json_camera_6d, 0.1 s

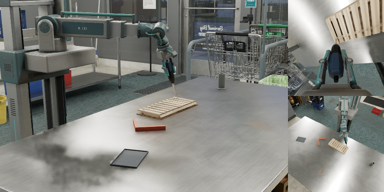R 135 -128 2100, 26 86 45, -82 44 -37, 30. Base. Camera 578, -1 -97 -25
{"arm": {"position": [0.135, -0.128, 2.100], "rotation": [0.512, 0.270, -0.816, -0.818, 0.442, -0.367], "gripper": 0.030}, "base": [0.000, 0.000, 0.000]}

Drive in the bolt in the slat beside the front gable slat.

{"arm": {"position": [0.145, -0.139, 2.107], "rotation": [0.505, 0.235, -0.831, -0.853, 0.283, -0.438], "gripper": 0.020}, "base": [0.000, 0.000, 0.000]}
